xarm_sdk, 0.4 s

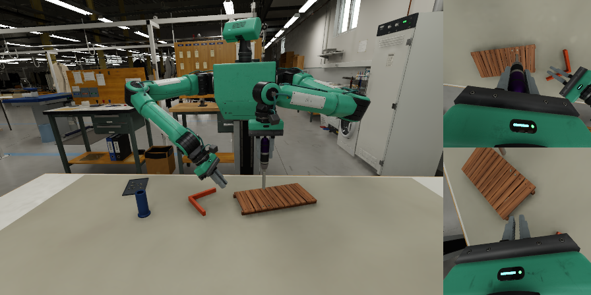R 579 -38 96, -4 60 -80, 97 -18 -19, 10. L 603 119 236, 0 1 -100, 10 -99 -1, 29. Base. Camera 1316 118 515, -92 -20 -33, -19 98 -4
right.set_servo_cartesian([578.6, -38.1, 96.1, -166.6, -35.1, 71.7])
right.set_gripper_position(77)
left.set_servo_cartesian([603.2, 119.1, 235.9, -179.7, 0.1, 6.0])
left.set_gripper_position(227)
base.move(0.0, 0.0, 0.0)

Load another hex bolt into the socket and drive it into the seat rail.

right.set_servo_cartesian([554.7, -137.3, 96.6, -157.1, -19.5, 40.1])
left.set_servo_cartesian([603.7, 119.7, 274.2, -179.6, 0.1, 6.0])
left.set_gripper_position(2)
base.move(0.0, 0.1, 0.0)
